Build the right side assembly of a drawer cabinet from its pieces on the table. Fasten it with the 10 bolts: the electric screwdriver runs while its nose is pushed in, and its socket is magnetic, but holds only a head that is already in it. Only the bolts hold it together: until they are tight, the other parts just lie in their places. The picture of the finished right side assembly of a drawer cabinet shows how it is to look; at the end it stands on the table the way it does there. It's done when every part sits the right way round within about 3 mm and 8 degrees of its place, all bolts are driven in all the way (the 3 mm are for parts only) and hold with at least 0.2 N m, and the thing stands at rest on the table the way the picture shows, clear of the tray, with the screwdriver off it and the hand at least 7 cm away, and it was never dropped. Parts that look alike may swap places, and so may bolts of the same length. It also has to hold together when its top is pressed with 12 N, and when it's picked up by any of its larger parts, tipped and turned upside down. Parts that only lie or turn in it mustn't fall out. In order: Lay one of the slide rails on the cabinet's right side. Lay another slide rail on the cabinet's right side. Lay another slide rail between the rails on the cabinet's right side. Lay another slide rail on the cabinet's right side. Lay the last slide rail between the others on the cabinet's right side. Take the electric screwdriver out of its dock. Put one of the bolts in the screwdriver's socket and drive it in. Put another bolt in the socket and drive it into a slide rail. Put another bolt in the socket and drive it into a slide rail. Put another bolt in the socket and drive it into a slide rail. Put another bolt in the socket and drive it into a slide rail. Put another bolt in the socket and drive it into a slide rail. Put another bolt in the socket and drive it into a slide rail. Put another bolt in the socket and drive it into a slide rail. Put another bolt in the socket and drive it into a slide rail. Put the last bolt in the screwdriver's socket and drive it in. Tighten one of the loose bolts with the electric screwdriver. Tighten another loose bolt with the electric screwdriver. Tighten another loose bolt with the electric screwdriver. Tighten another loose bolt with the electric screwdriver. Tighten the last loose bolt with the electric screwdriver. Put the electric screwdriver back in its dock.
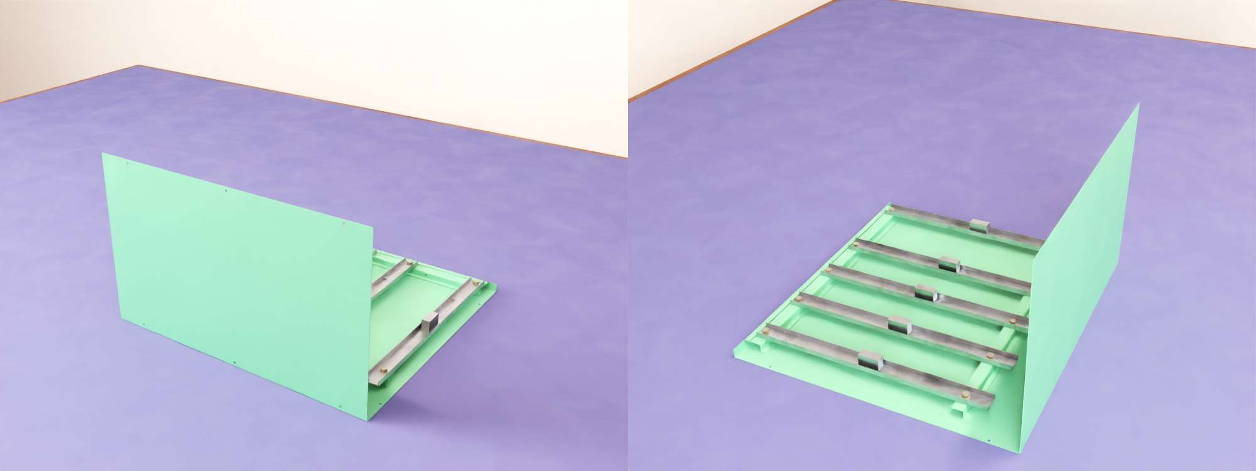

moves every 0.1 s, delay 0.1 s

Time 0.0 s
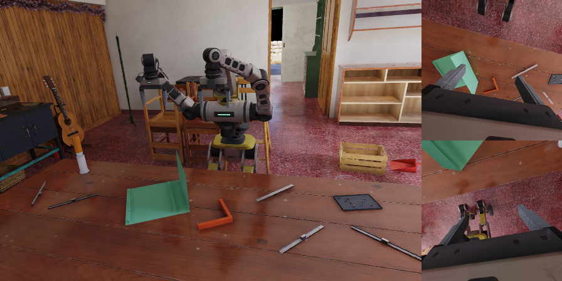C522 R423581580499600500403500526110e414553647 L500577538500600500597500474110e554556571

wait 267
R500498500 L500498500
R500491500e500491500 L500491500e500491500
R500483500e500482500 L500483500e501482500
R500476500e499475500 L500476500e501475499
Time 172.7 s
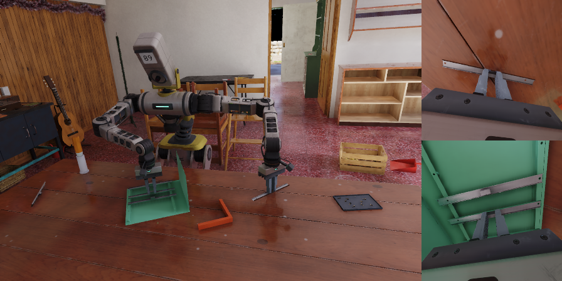C522 R424662504500600500404500473019e366595546 L556664499500600500415500447017e561590568

R500498500 L500486500500501500500
R500493500 L499475500500505500500
R499489500 L498464499500510500500
R495489501500503500500 L496457499500516500500
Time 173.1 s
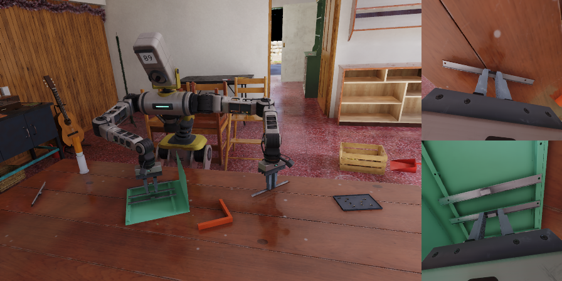C522 R424661504500600500404500473027e366594546 L556658498499600500414499450017e561590569

R488491501500506500506 L493453498500521500500
R476492503500510500500 L489452497501524500500
R465492504500513500500 L486452497501525500500
R456492505500514500500 L483453496500525500500
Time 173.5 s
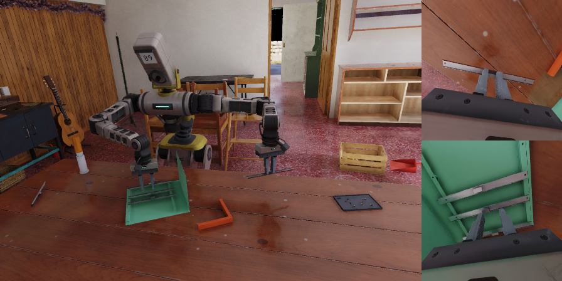C522 R419657505500600499402500482033e360592547 L553638498499600500403499477017e561589569

R451493506500515500500 L480454495500524500500
R449494507500515500500 L476456494501524500500
R449495507501515500500 L473458493500525500500
R450496507501515500500 L470461492500525500500
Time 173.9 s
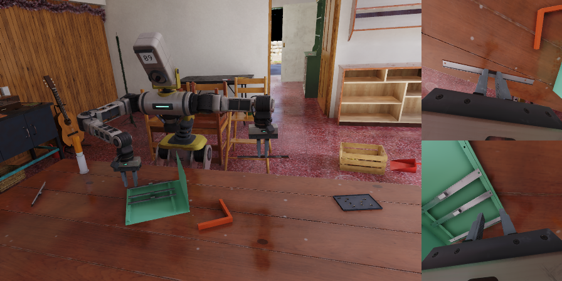C522 R396654508500600499400500506033e340589557 L543616495499600500402499518017e559584561

R449497507500515500500 L467464491500524500500
R449497506500515500500 L464467490500524500500
R449497506500516500500 L461470490500524500500e485478476
R449498506500515500500 L458474490500524500500
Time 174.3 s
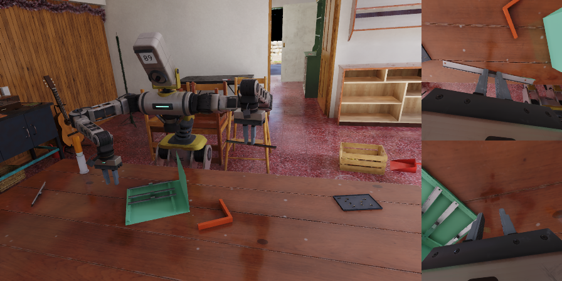C522 R374652511500600499404501529033e327588568 L528601492500600500415500553017e554576550

R449498507500515500500 L456476489500524500500
R449498506501515501500 L455481488500525500500
R449498506501515501500 L454485487500525500500
R449498507500515500500 L453490488500524500500e475478480
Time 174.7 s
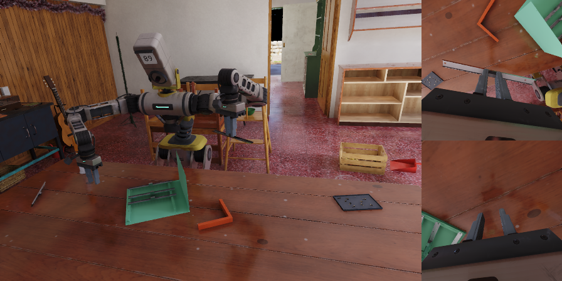C522 R354651514500600499412500548033e320588577 L512592487500600501436500577017e547569542

R449498508500516500500 L452494488500524501500
R449499508500516500500e490496520 L452497488500524501500
R449500507500515501500 L452503488500525500500
R448501507500515501500 L451507488499525500500
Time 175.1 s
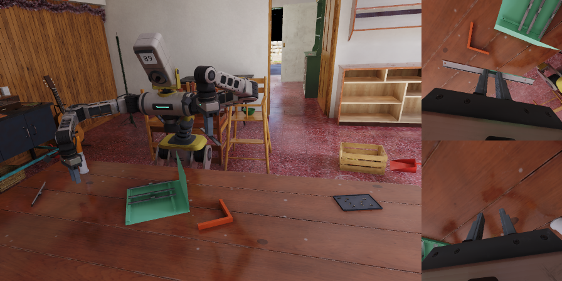C522 R329650517500600499428501569033e314587588 L489589482500600501473499596017e532559530

R449500507500515500500 L452510488500524501500
R449500507500515500500 L453514488500524501500
R449501507500515500500 L455519488499524500500
R450502506500515501500 L458523488499524500500
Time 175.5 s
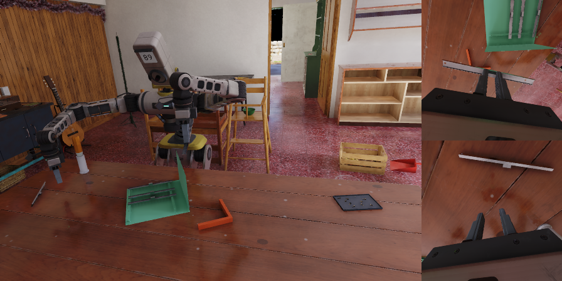C522 R310651520500600500442500582033e313587592 L470593477500600501505499600017e521559524

R453503506500515501500 L460527490500525500500
R461504505500515501500 L463531491500525501500e471510489
R470505503500513500500e503502493 L466534491500524501500
R481504502500509500500 L470537492500524500500
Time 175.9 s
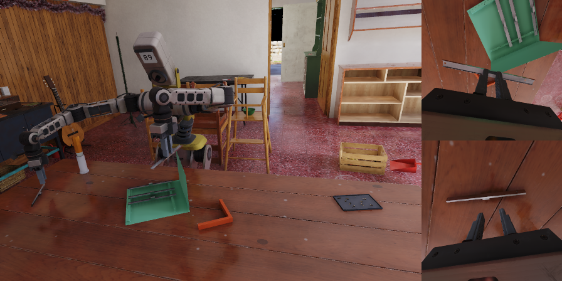C522 R288653523500600500465500594033e313589590 L451607472500600501545499589017e505564516

R490502500500506501500 L473540493499525500500
R496503501 L477543494499525501500
L480546495500524501500
L484547496500524500500
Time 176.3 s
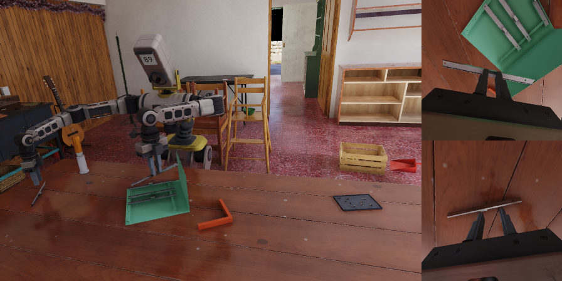C522 R284653524500600500472500596033e314589589 L441622470500600500571500570017e498571513

L488547497499524500500
L491547497500523500500
L494545498500520500500
L496539499500514500500
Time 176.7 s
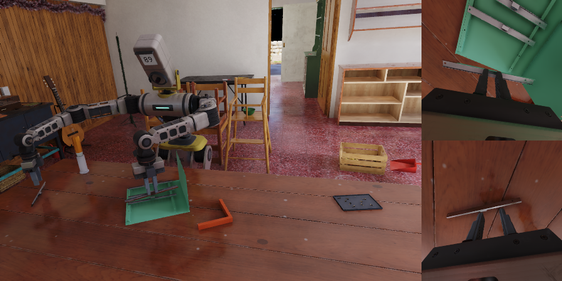C522 R284654524499600500472500596033e314589589 L435643468500600501591499541017e492581511

L499530500500508500500
L500519500
L500511500
L500505500
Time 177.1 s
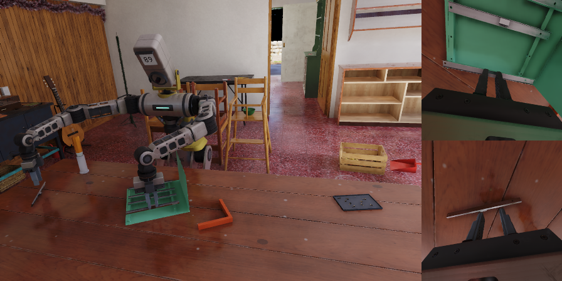C522 R284654524499600500472500596033e314589589 L434656468501600501596499527017e490588511

hold
hold
hold
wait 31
L500502500
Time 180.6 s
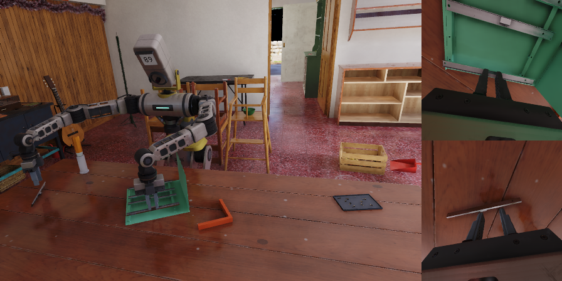C522 R284654524499600500472500596033e314589589 L434658468501600501596499528017e490589511

L500504500
L500505500
L500504500
L500504500
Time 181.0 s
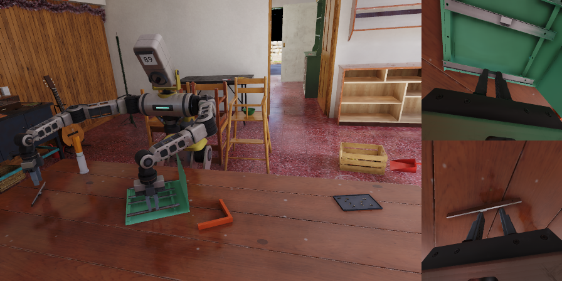C522 R284654524499600500472500596033e314589589 L434659468501600501596499528017e490590511

L500504500
L500504500
L500504500
L500504501
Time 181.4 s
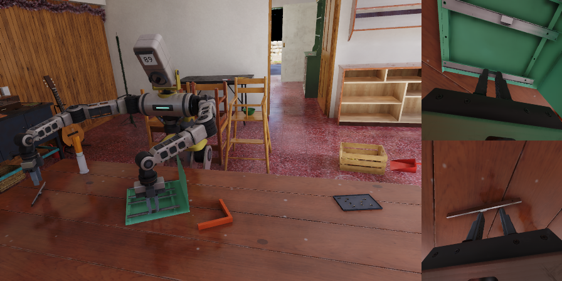C522 R284654524499600500472500596033e314589589 L434661468501600501596499528017e490591511

L500504501
L500504500
L500504500
L501505501500500500500
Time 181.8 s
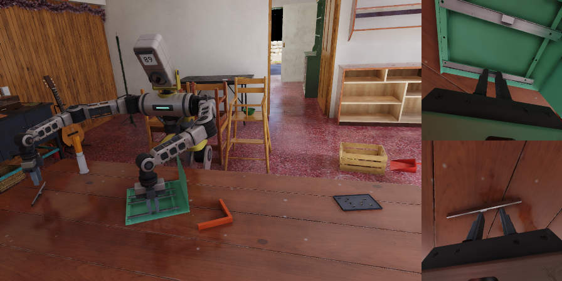C522 R284653524499600500472500596033e314589589 L434662468500600500596500528017e489592511

L501506501
L500500500
hold
hold
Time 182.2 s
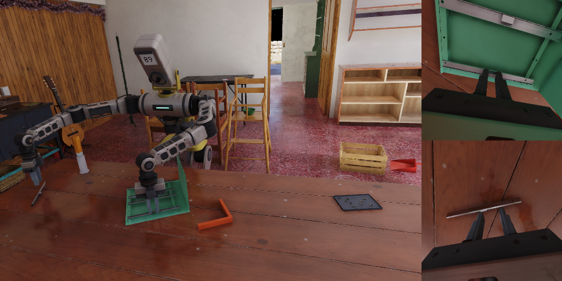C522 R284654524499600500472500596033e314589589 L434662468500600500596500528017e490592511

hold
hold
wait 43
R500500500500500500503
R504504497
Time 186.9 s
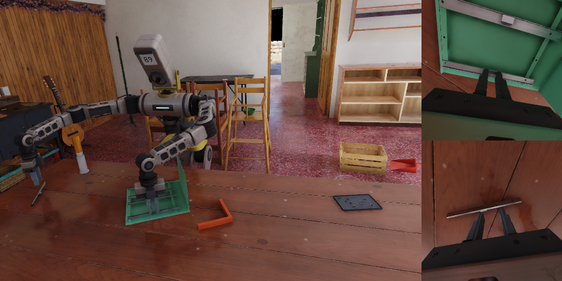C522 R284654524499600500472500596036e314589589 L434662468500600500596500528017e490592511

R510511492500500500503
R513516489
R512516490
R509514493
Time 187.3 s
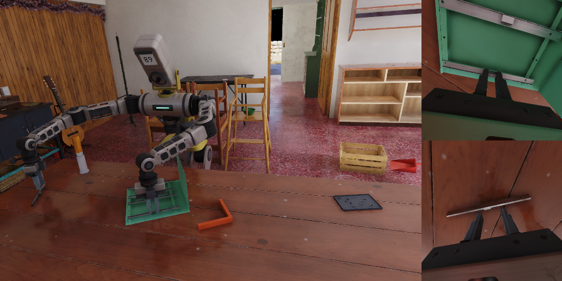C522 R289659520499600500472500596039e315592586 L434662468500600500596500528017e490592511

R504512496
R500509498
R497506499
R495503498
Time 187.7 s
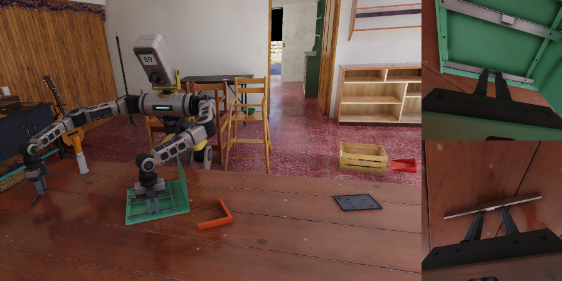C522 R290663519499600500472500596039e316593584 L434662468500600500596500528017e490592511

R494501498
R493500498
R493500498
R493499498
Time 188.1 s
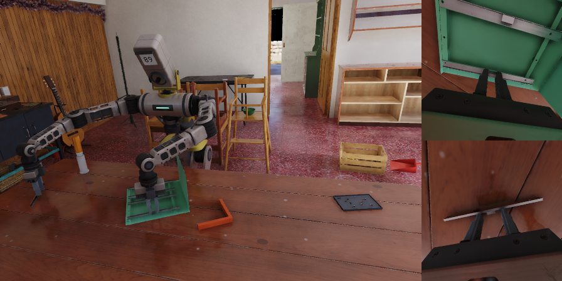C522 R287663518499600500472500596039e318594582 L434662468500600500596500528017e490592511

R493497498
R494495498
R494492498
R494489500
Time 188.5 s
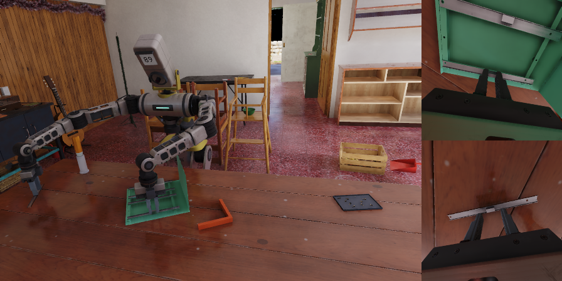C522 R284662517499600500472500596039e319594579 L434662468500600500596500528017e490592511

R494487501
R494485505
R496482508
R498486508
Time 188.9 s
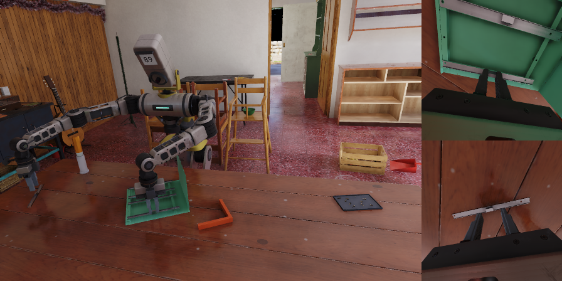C522 R282655519499600500472500596039e318591581 L434662468500600500596500528017e490592511

hold
R500499501
R500500500
hold
hold
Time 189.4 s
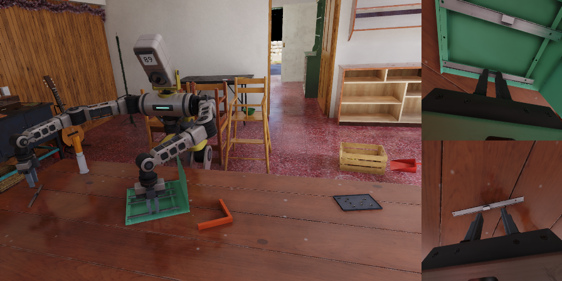C522 R281653520499600500472500596039e317590582 L434662468500600500596500528017e490592511

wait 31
R500503499500500500503
R501509496
R502515494500499500494
R502517494
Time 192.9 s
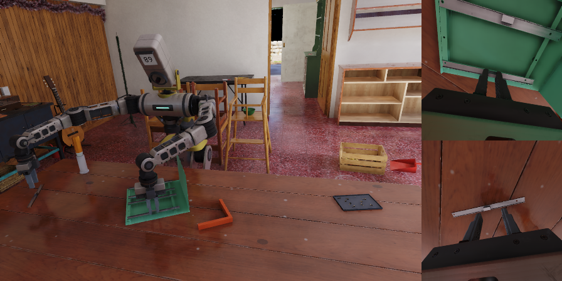C522 R282655519499600500472500596042e318591581 L434662468500600500596500528017e490592511

R501515495
R500513496
R500510497
R501509498
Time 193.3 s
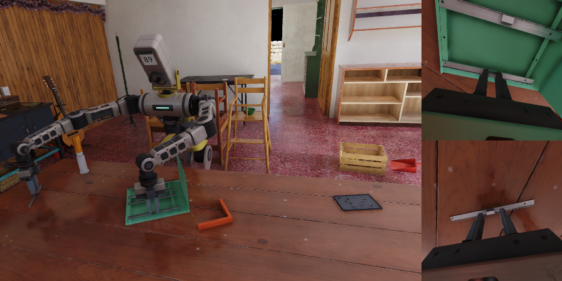C522 R282661517499600500471500596035e321594577 L434662468500600500596500528017e490592511

R501506499500500500503
R500503500
R500501500500500500496
hold
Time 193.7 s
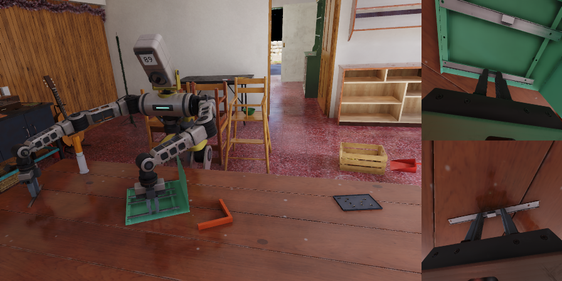C522 R282664517499600500471500596036e322596575 L434662468500600500596500528017e490592511

R500500500500500500466
hold
hold
hold
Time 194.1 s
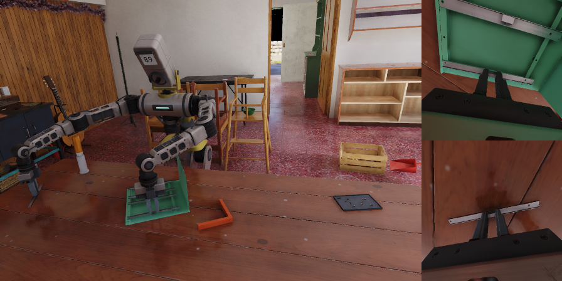C522 R282664517499600500471500596016e322596575 L434662468500600500596500528017e490592511

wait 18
R500499500 L500500500500500500515
R500495500 L500500500500500500511
R500488500 L500499500
R501477502 L500494500
R502467503 L500489500
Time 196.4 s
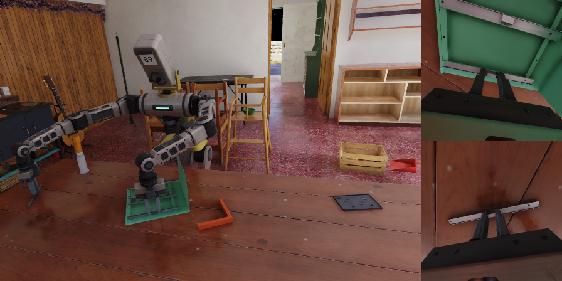C522 R283661517499600500471500596016e320593577 L434662468500600501596500528028e490591511

R505460506 L501487500
R508457508 L501485500500500500506
R511457511 L501477501
R514458513 L502468503
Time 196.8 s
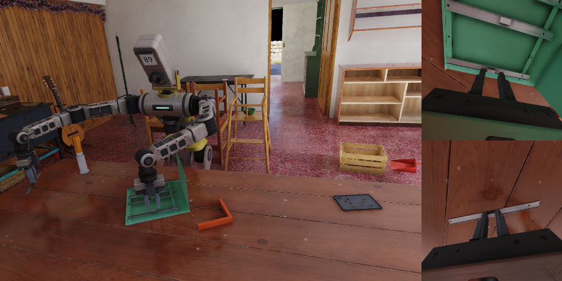C522 R284646519499600500471500596016e316587583 L434657468500600500596500528034e491589511

R515460515 L504460505
R516460516 L507457506
R518461518 L508456508
R519462519 L510456511
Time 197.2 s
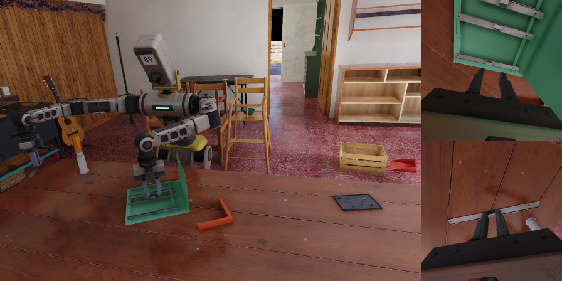C522 R292626526499600500471500596016e312579596 L437638470500600500596500528034e496579512

R519465519e496487519 L511457512
R518468518 L512458513
R516473516 L513459514
R513479513 L513462514
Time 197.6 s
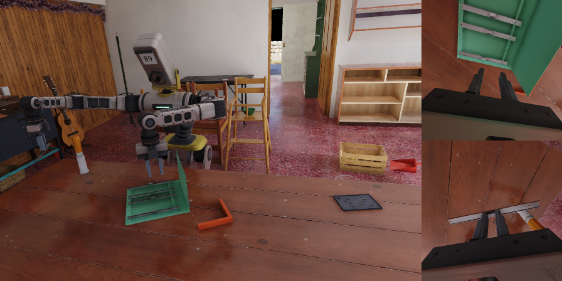C522 R299613533499600500471500596016e310575602 L441622475500600500596500528034e502572514

R509486509 L512468512
R505493505 L509476510
R503497503 L506484507
R501498501 L504491504
